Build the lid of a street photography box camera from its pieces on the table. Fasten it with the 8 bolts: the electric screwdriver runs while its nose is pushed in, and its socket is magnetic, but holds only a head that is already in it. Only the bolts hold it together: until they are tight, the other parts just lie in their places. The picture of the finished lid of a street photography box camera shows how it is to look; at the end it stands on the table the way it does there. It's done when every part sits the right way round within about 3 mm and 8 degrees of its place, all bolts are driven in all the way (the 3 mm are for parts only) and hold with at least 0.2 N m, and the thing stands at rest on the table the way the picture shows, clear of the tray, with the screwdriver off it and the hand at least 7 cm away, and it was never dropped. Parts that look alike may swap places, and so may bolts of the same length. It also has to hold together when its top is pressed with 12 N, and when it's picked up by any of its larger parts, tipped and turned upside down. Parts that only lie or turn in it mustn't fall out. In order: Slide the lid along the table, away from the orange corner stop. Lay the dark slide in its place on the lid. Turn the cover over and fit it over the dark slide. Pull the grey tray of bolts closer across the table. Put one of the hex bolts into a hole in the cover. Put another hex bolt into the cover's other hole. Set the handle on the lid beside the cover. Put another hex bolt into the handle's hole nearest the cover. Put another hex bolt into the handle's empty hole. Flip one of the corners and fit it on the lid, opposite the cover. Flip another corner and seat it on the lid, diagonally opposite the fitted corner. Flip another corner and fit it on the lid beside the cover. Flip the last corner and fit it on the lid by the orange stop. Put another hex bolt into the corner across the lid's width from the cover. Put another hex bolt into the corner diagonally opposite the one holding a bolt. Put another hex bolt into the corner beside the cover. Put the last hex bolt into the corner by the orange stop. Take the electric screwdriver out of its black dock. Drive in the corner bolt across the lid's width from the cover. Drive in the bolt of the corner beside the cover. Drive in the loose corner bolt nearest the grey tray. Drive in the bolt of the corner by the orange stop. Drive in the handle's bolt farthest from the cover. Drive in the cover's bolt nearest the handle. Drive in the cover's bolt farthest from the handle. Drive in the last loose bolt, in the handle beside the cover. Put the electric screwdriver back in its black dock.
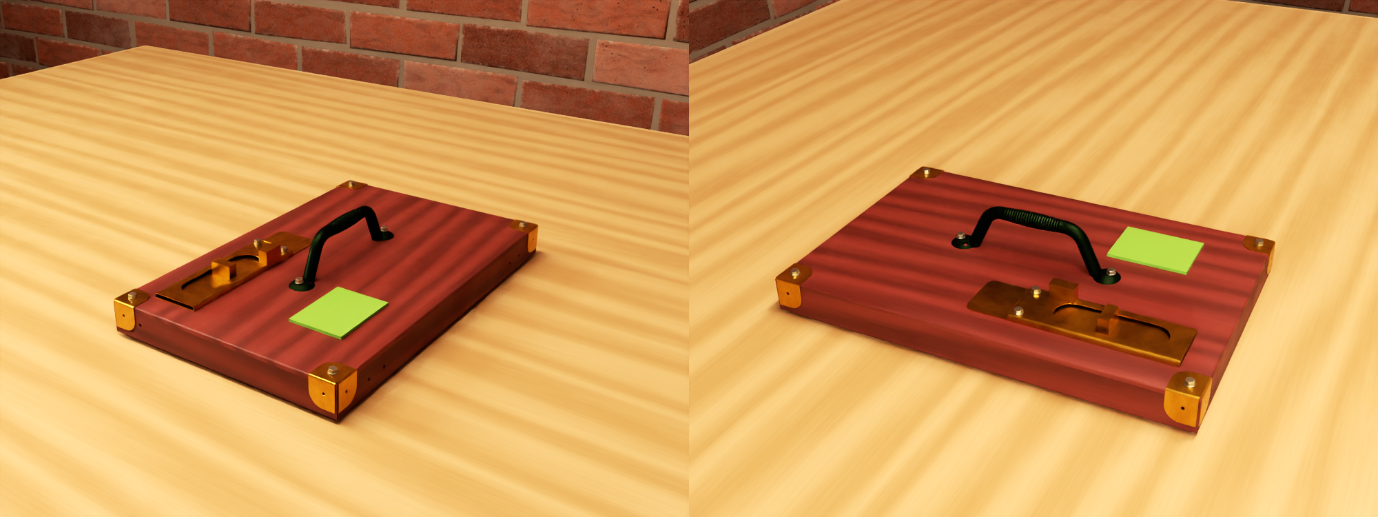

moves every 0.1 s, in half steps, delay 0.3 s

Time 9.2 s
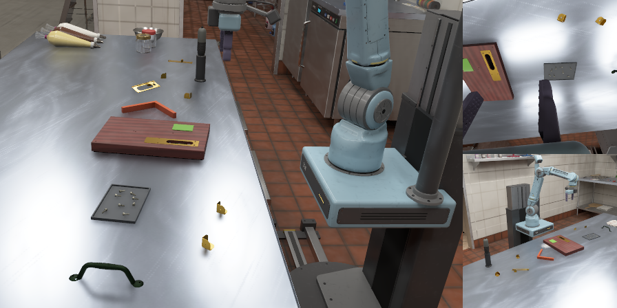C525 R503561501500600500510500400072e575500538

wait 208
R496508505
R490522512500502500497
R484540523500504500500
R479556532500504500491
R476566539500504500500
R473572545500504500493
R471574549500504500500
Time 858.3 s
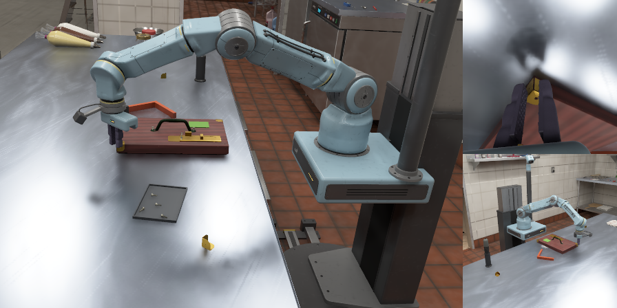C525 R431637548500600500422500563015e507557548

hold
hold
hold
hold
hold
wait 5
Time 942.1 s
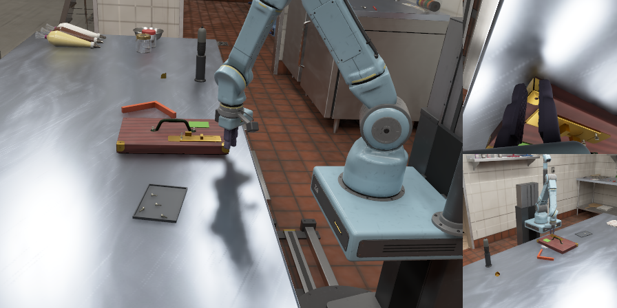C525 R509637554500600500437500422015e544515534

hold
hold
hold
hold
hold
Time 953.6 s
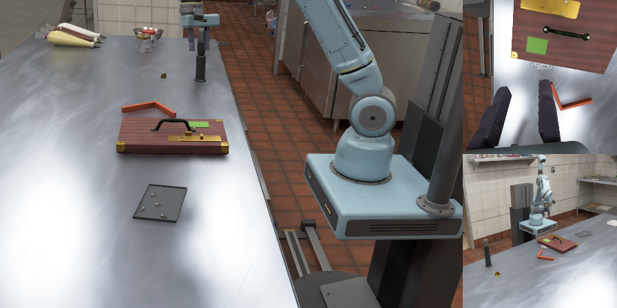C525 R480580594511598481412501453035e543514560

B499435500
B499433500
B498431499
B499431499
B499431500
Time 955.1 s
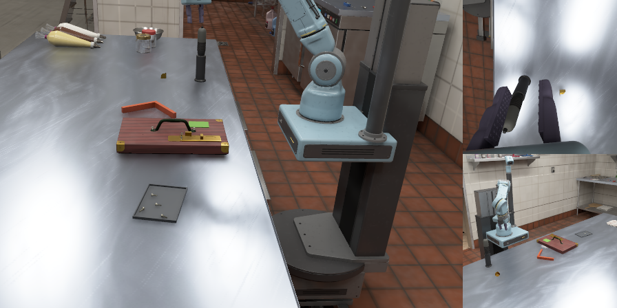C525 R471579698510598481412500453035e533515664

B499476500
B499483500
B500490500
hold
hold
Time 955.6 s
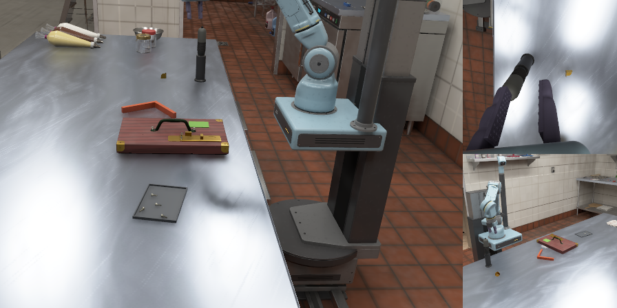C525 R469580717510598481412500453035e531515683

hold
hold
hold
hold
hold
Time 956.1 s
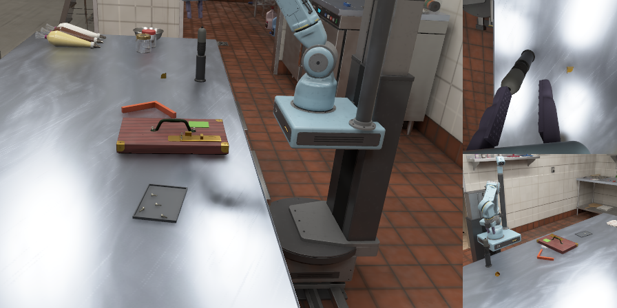C525 R469579719510598481412500453035e531515685

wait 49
R500500500500500500504
R491498505498504499500
R476494514496508499500
R457498527493516497500
R443506536488522496500
R432522540485524496500
R428540537485526496500
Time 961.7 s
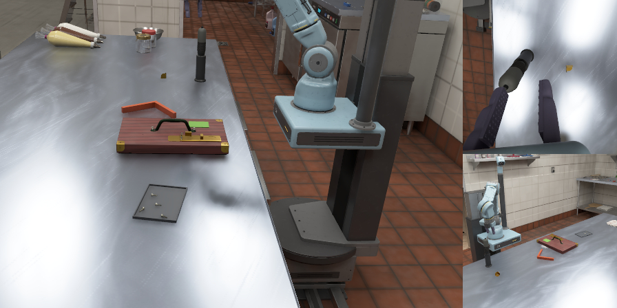C525 R466579721510597480410500456039e529516687

R435558532485526496503
R443574529487522497500
R457586524490518500500
R471590520492516501500
R483586515494512501503
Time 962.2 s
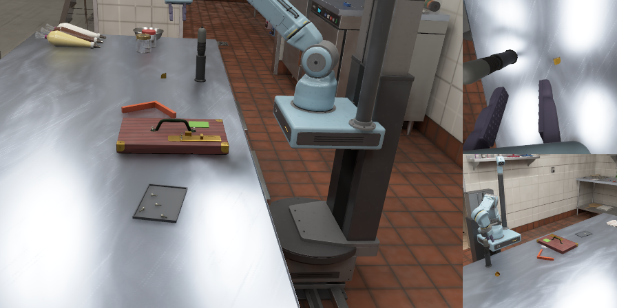C525 R449586731509594466403501477039e512538702

R491582508496508499503
R497564503497504500496
R500544503
R500520500
R500508500
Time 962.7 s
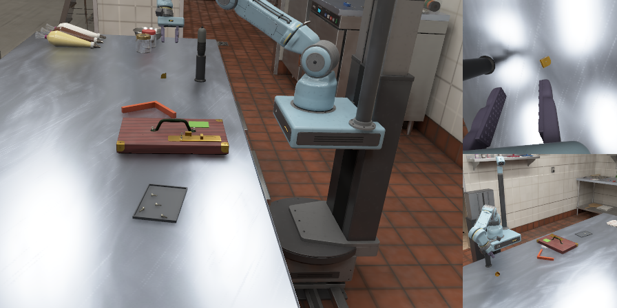C525 R442609735505591458401500489042e505554709

hold
hold
hold
R500500500
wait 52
R500502500503496500500
R500504500504490501500
R498508496507484501500
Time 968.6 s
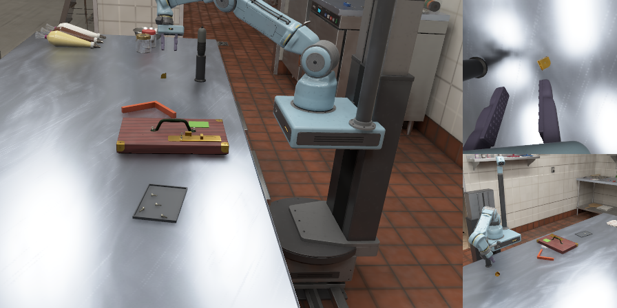C525 R442615736504591458401500490038e504555709

R498512496507480501500
R496516492509476502500
R496520492513470503500
R497524487515468504500
R498526490513468506500
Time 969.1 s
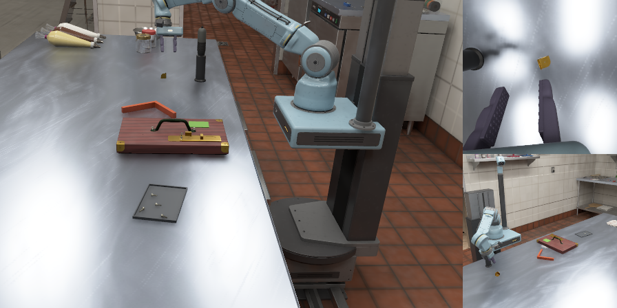C525 R442618735509593464403500477038e503556708

R498526490513468506500
R496526489513468506500
R496526486512468507500
R498526490511468509500
R498526490511468509500
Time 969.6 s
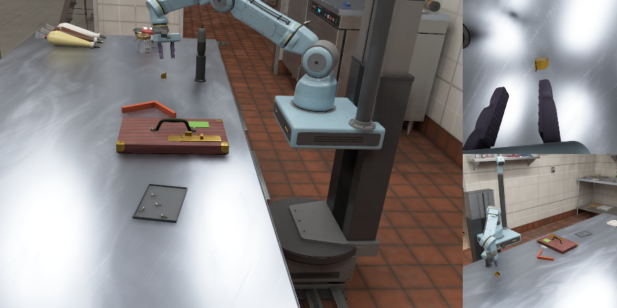C525 R441625732513597479414501448038e501555702

R496526489511470509500
R498524490509472508500
R499520492506476508500
R498514493506480508500
R497512495505482507500
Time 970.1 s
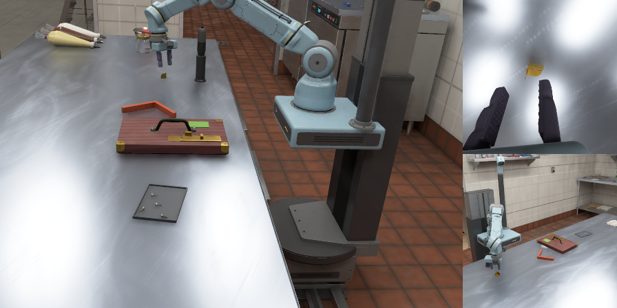C525 R440632729510599493433501426038e501551696

R498512496503484505500
R500510497503486505500
R500506497503488505500
R498504496503490505500
R498504499502490504500
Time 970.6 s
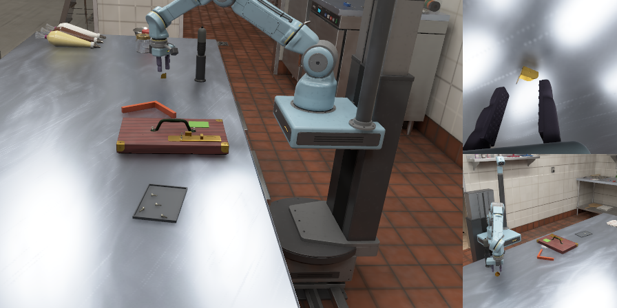C525 R440636728504600499448501415038e502549694

R500504500503492503500
R502504501502496501500
hold
hold
hold
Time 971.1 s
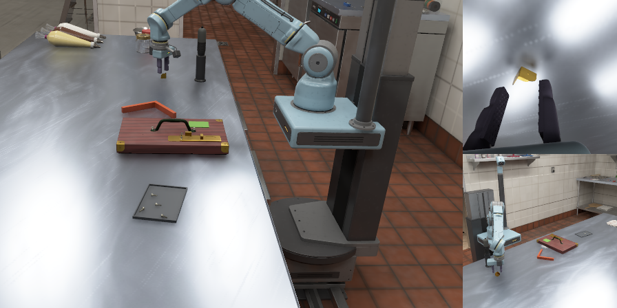C525 R439637727501600502456502410038e503547694

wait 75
R499504502
R499506502499500502500
R499504502
hold
R500500500
hold
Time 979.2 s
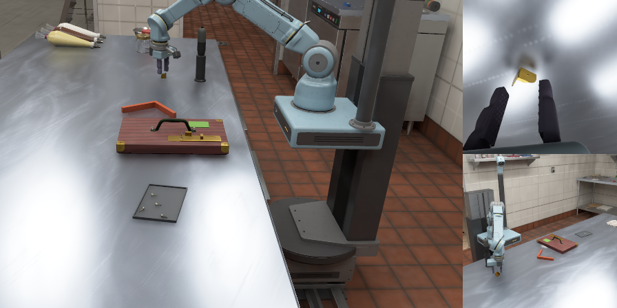C525 R439638727500600501456501410038e503547694

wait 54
R500504500
R500512500
R501518498
R501518498498502499500
R502514501
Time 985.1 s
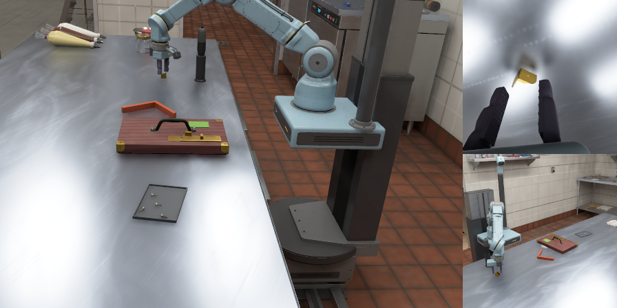C525 R439639727500600501456501410038e503547694

R502510504
R502506504
R500504503
hold
hold
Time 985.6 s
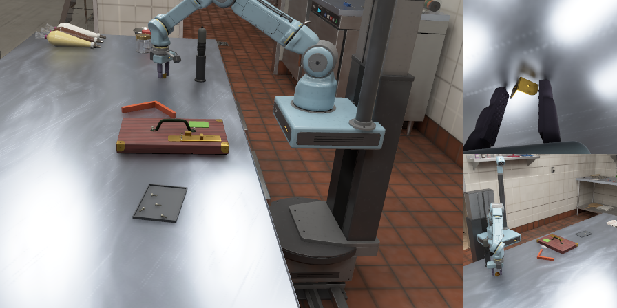C525 R440642728500600500455500411038e502550695

R500500500500500500487
hold
hold
hold
hold
R500500500500500500493
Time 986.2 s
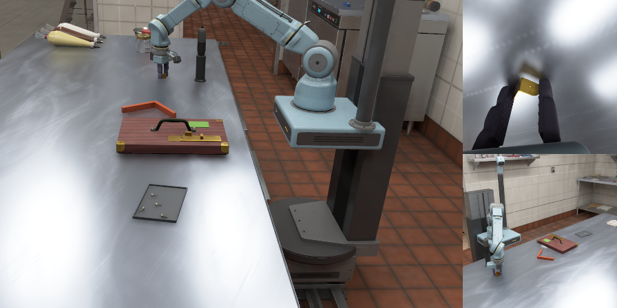C525 R440643728500600500455500411030e502550695

hold
hold
hold
R500500500500500500504
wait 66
R500498500
R500488500
R502476501
R498464496
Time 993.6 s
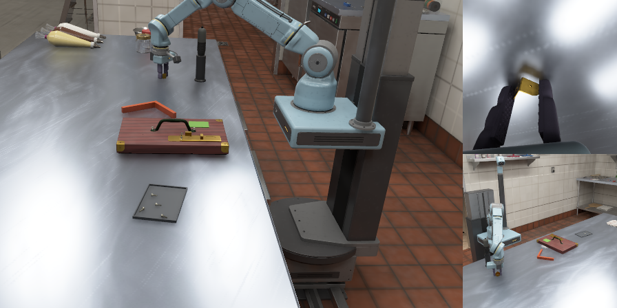C525 R440643728500600500455500411030e502550695

R494460488
R479470462500500497500
R463490434498500496500
R458510422497500497500
R466524431497500497500
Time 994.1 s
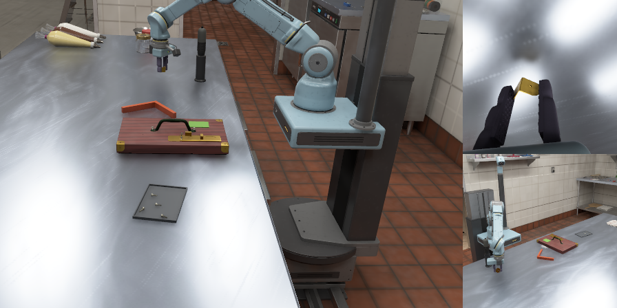C525 R439635726500600500455500411030e503546694

R478532457
R490532484
R498520499
R500510500
hold
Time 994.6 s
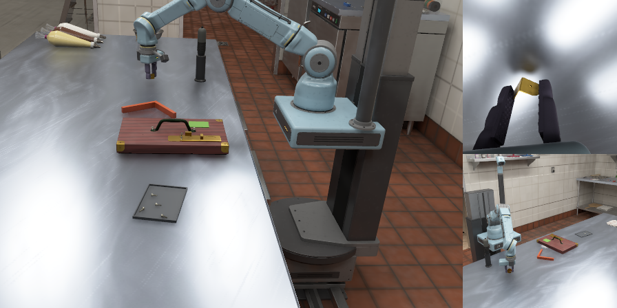C525 R430640710503600498455500411030e498552686

hold
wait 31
R500504500
R500508500
hold
hold
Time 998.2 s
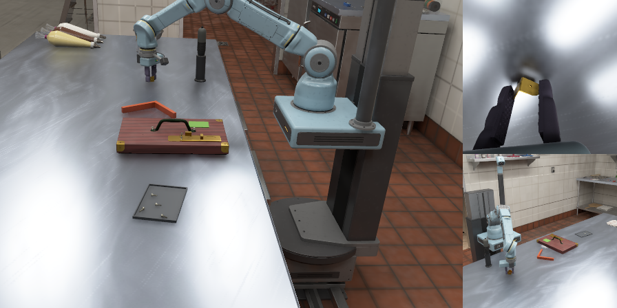C525 R430641710503600498455500411030e497554686

hold
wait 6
R501502498
R503504500
hold
R500500500
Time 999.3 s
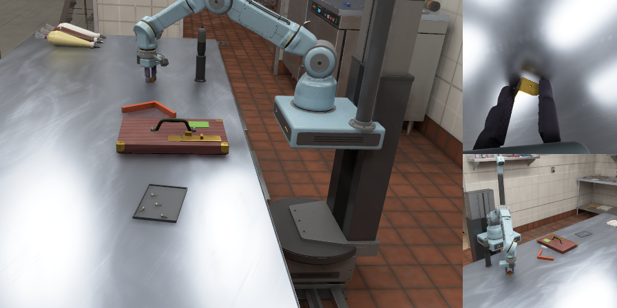C525 R430643710503600498455500411030e497554686

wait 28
R500500500500500500515
R500500500500500500509
hold
hold
hold
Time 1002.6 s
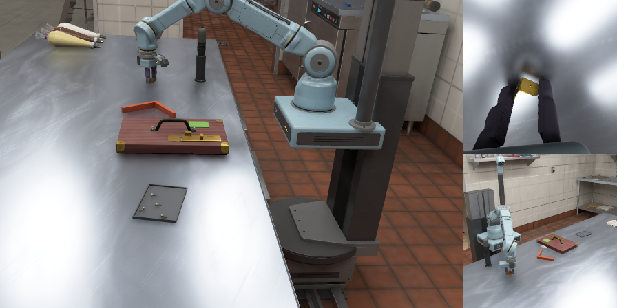C525 R430643710503600498455500411030e497554686

R500500497
hold
R498498496
hold
hold
hold
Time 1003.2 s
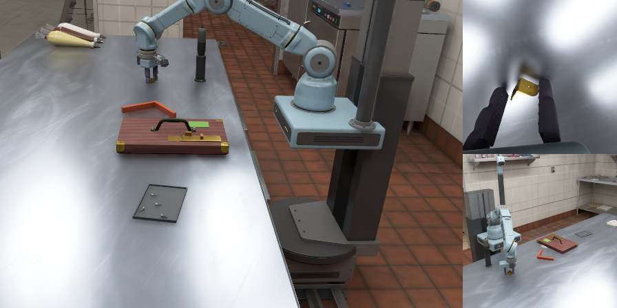C525 R430643710503600498455500411039e497554686

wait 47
R500492500
R498482499
R497472500
R497472500
R499478502502498504500
R500490500505498509500
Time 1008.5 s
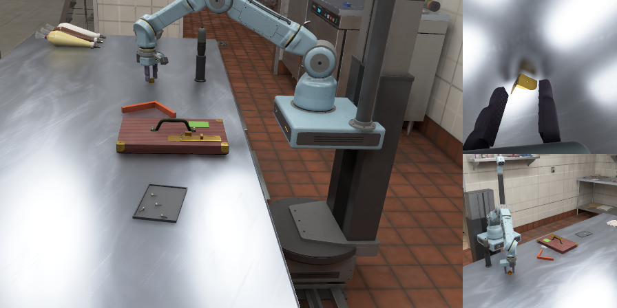C525 R430640709503600498455500411039e497553685

R498498499507498516500
R498502499511498522500
R500502500511498524500
R500502500511498524500
R499502502509498520500
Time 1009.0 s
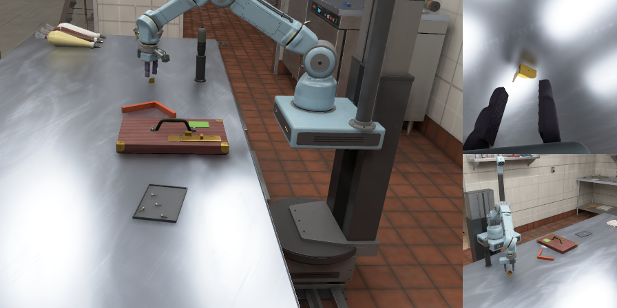C525 R429636709494600503457500410039e500548684

R500502500507500516500
R500502500507500513500
R500500500507498513500
R500500500506498512500
R499502502506500512500
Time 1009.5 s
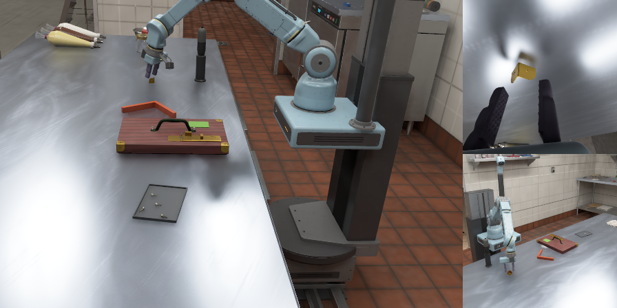C525 R429637709475596511458500409039e504540681

R499502502506500512500
R500500500507500511500
R500500500505500509500
R500502500504498508500
R502500501502498507500
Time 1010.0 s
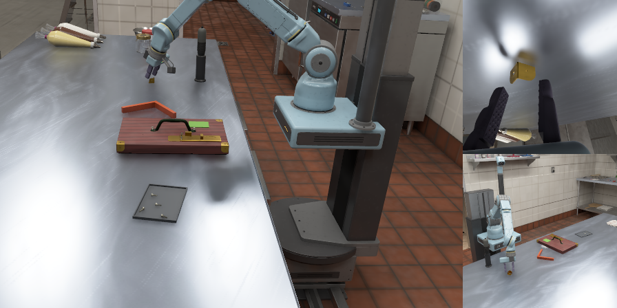C525 R429637710464592516459500409039e505538679

hold
hold
hold
hold
hold
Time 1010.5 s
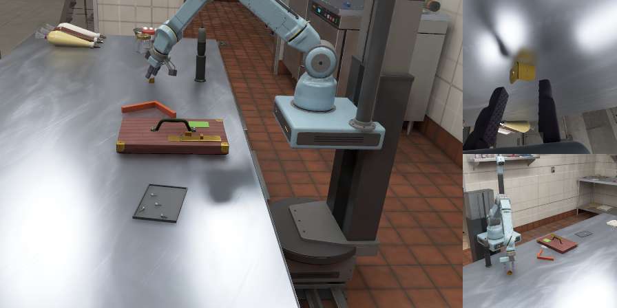C525 R429637710458589518460500408039e506536679

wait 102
R500506500
R500514500500502500500
R500520500
R500520497500502500500
R500516500
R500512503
R502506504
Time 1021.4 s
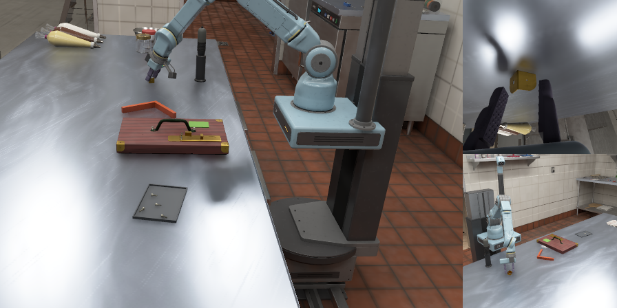C525 R429640710459589519459500409039e505538679

hold
hold
R500500500500500500487
hold
hold
hold
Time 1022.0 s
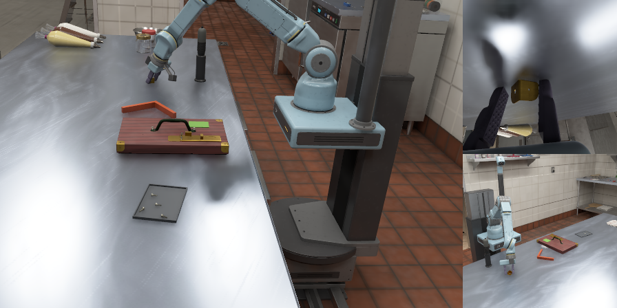C525 R429643710459589519458500409039e504539679

hold
R500500500500500500494
hold
hold
hold
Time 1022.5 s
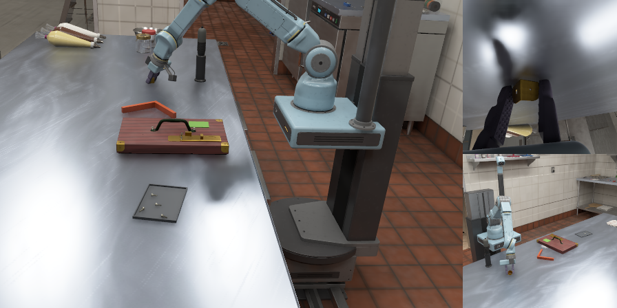C525 R429643710459589519458500409030e504539679

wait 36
R500490500
R500478503
R505468497498500496500
R512464489494500488500
R523468472490500477500
R537476455487500469500
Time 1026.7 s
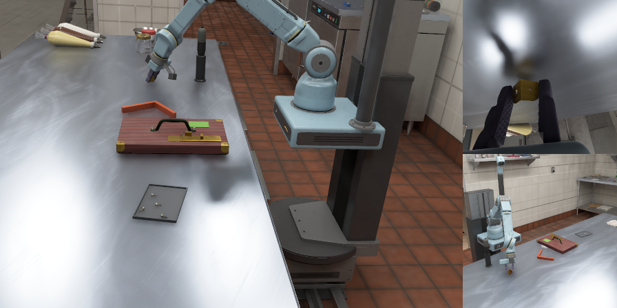C525 R429640710459589519458500409030e505538679

R547482443485500467500
R552486439484500466500
R554490433484500466500
R560490430485500465500
R564492428485498465500
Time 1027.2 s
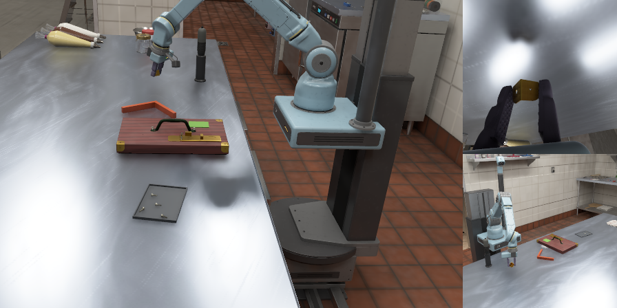C525 R437633701478597510458500409030e509533675

R564496428484498466500
R564498428484500466500
R562498427485500465500
R559500427485500465500
R561502425485500465500
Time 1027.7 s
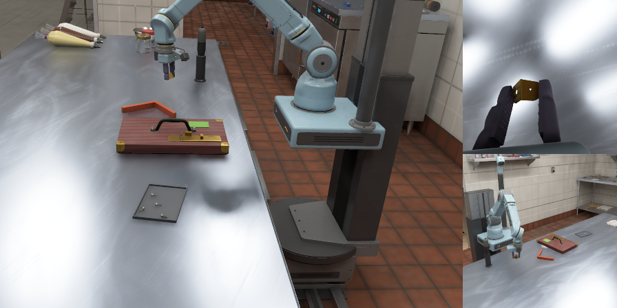C525 R453630682510599496458500409030e511529670

R559506427484500466500
R561506428484500466500
R561508431485500465500
R559510434485500465500
R553512438484500466500
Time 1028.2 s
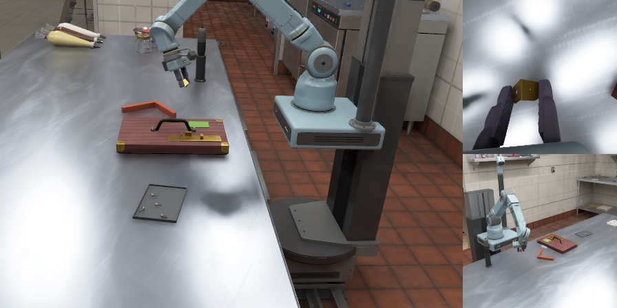C525 R469630662540590482458500409030e510531665

R549514442484500469500
R539518452487500471500
R528524466487500474500
R515528481491500482500
R507530495
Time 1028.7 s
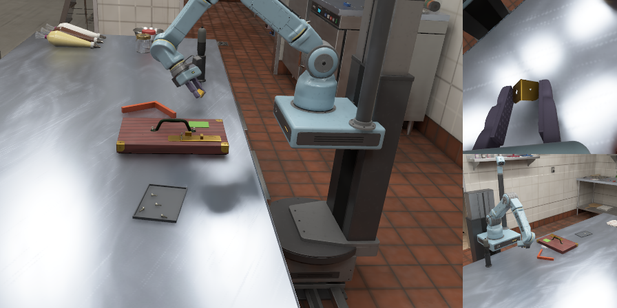C525 R485633645565570470458500409030e506536663

R503522500
R500510500
hold
hold
hold
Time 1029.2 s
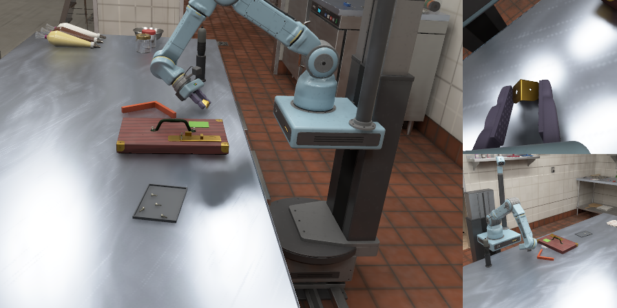C525 R489640640573559466458500409030e500545663

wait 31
R500502500
R500504500
R500506500
R500508500
R500508500500500500515
R498504499500500500506
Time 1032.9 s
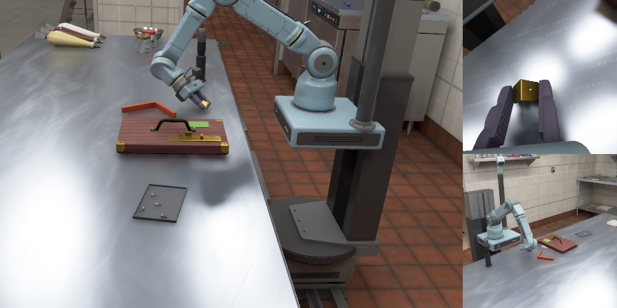C525 R489640640573559466458500409030e500545663

hold
R500500500
R500500500500500500508
R500500497
R499500494
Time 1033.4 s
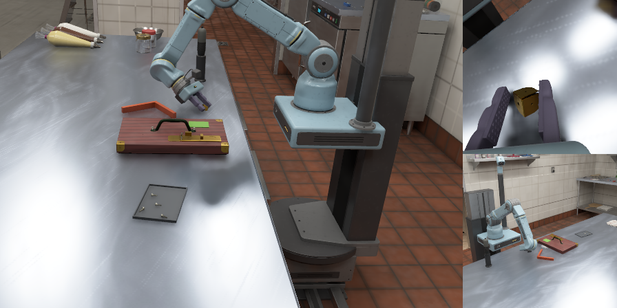C525 R488642640573559466458500409036e499546662

R498500496
hold
R498500499
hold
hold
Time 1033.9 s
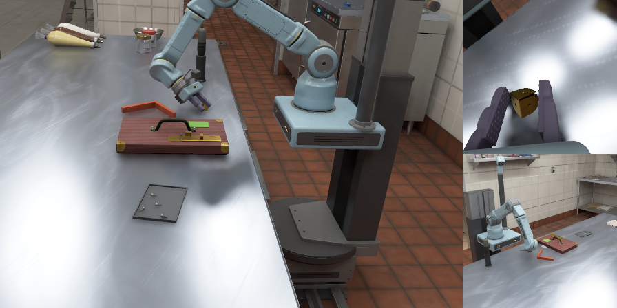C525 R488642639573559466458500409043e499546662

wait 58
R500498500
R501488498
R503480500500502500500
R502484501500508500500
R499494502500514500500
R497500503500520500500
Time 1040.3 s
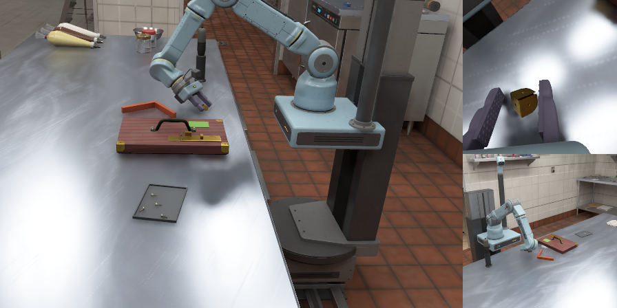C525 R488641639573559466458500409044e499545662

R496500505500524500503
R494500511500530497500
R493500515501534498493
R493500515500536500500
R494500513500536500494
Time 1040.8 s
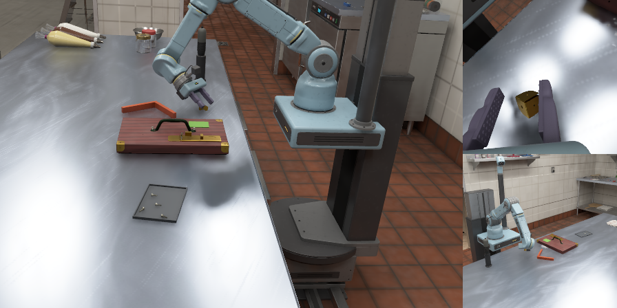C525 R488639639568559456445500416048e501543665

R493500515500538500500
R494500513500536500500
R493500512498534499500
R494500511498532499500
R495500509500528500500
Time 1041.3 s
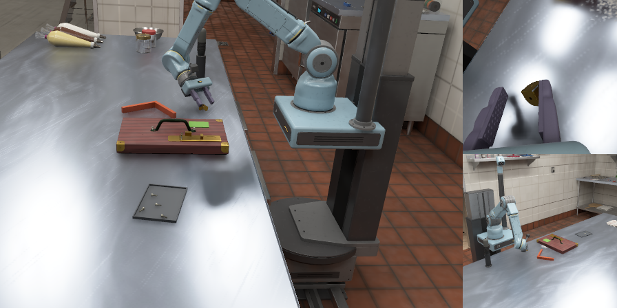C525 R486639643549559436420501440039e503539671

R495502509500524500503
R495502509500522500500
R497500507500522500500
R496498505500520500495
R496500505500518500500
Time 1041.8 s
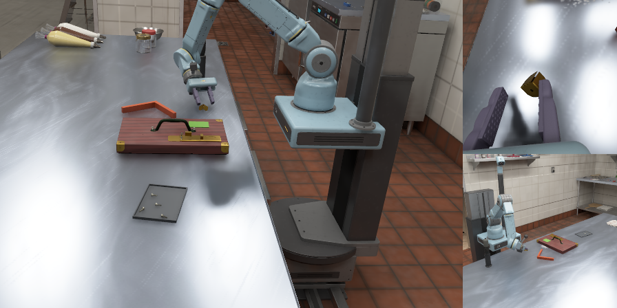C525 R485639646530558424407501465040e506537676

R496500505500518500500
R498500506500516500500
R498500506500516500500
R498500506500516500500
R498500506500514500500
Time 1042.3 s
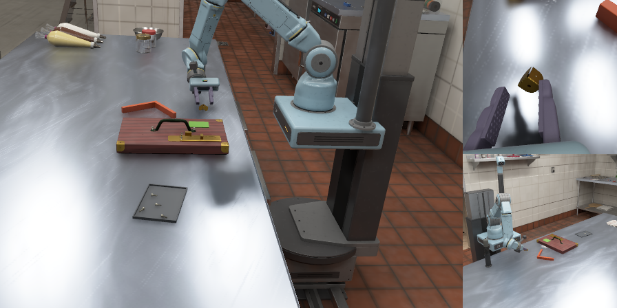C525 R484639648515558420401501483037e507535677

R499500504500512500500
R500500503500512500500
R499500502500512500500
R499500502498512499500
R499500502498510499500
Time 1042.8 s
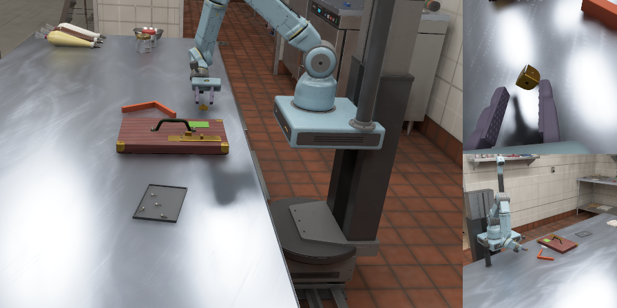C525 R483639649504558418400501497037e509534679

hold
hold
hold
hold
hold
